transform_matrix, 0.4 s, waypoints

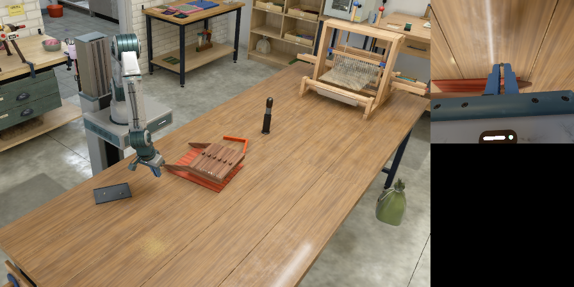R 440 -168 837, 4 33 -94, -99 -10 -7, 6. Base. Camera 1400 -1061 1863, -50 67 -55, 79 62 4
matrix: 0.122 -0.992 0.035 0.440 -0.937 -0.103 0.335 -0.168 -0.329 -0.074 -0.942 0.837; gripper: 0.006
base: 0.000 0.000 0.000

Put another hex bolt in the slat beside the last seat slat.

matrix: 0.482 -0.876 0.012 0.477 -0.874 -0.480 0.076 -0.111 -0.061 -0.047 -0.997 0.851; gripper: 0.000
